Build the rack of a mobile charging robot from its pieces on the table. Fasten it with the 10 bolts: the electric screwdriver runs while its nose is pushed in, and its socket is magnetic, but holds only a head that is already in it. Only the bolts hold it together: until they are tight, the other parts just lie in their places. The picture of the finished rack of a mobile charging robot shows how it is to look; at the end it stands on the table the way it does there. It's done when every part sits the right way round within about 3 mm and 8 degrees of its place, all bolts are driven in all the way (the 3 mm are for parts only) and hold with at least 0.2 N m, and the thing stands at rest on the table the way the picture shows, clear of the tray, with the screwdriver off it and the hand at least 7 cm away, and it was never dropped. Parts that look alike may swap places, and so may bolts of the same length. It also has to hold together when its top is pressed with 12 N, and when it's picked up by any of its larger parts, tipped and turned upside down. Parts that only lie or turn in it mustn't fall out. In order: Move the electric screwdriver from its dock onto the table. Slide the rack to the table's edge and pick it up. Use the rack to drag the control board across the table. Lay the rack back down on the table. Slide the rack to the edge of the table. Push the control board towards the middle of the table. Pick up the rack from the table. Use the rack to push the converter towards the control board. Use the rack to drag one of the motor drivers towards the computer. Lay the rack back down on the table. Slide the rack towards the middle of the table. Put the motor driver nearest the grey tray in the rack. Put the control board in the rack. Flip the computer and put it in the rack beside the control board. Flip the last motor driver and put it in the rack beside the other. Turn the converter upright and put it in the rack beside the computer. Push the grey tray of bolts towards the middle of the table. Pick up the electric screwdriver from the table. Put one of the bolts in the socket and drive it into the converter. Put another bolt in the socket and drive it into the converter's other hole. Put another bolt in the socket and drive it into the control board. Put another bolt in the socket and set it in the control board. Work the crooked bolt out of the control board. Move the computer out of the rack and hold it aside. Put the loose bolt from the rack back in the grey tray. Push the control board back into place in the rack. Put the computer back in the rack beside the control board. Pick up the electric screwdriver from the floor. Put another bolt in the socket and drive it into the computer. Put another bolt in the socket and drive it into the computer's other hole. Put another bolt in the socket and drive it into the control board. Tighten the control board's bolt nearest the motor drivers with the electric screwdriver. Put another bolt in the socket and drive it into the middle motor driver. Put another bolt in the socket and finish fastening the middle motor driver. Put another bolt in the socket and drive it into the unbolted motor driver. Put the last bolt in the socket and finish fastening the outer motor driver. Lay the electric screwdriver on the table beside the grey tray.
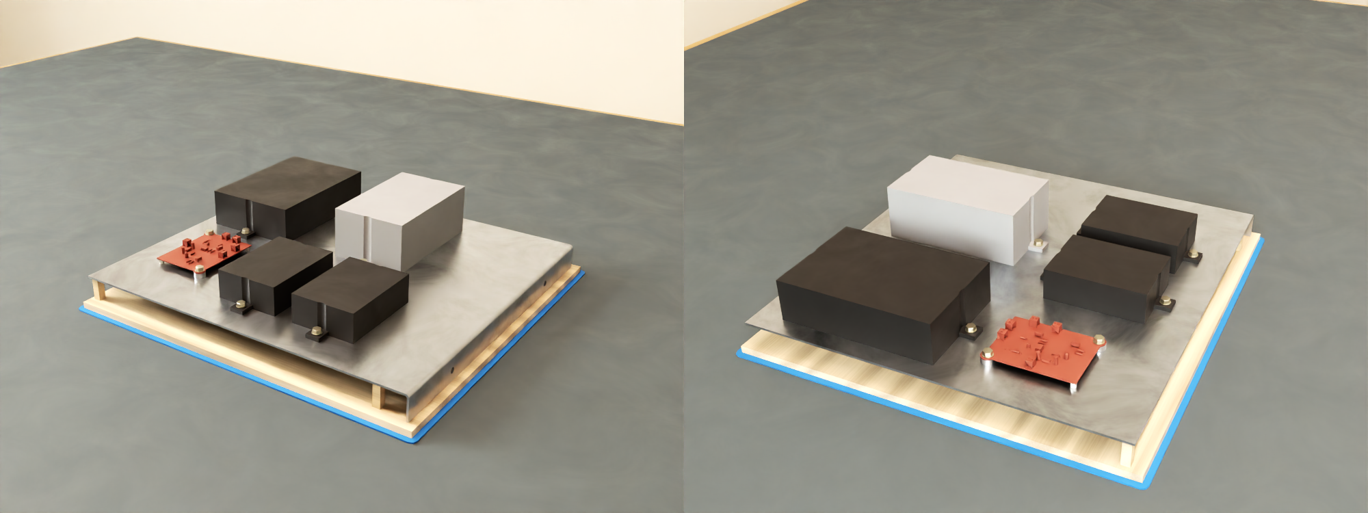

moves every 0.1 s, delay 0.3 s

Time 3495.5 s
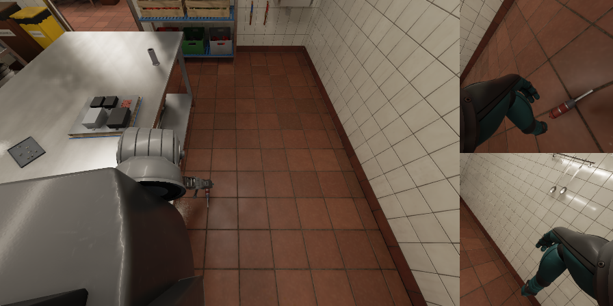C560 R611630193540589524576454545087t515496625i521598625m503597625r487598622e501634129 L450780339465592521407470477052t515487624i523419625m506419625r490460566e437642303 E580560

R497464498e567532466 L497576510e466583501
R498463498e560521469 L497560510e466567500
R498464499e553511473 L497545510e466552500
R498465499e545502477 L497530510e466538500
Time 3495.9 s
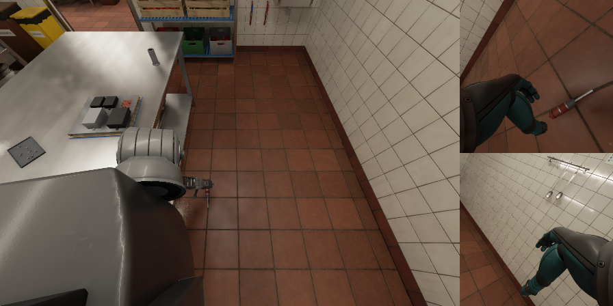C560 R611615193541588524576452545087t515496625i521598625m503597625r487598622e507630126 L450780339465592521407470477052t515487624i523419625m506419625r490460566e437642303 E580560

R499468499e536496480 L497517510e466525500
R500470499e527490486 L499501509e460508498
R499473499e515482493 L497484503e465489496
R498479500e503480498 L496479500e490480498
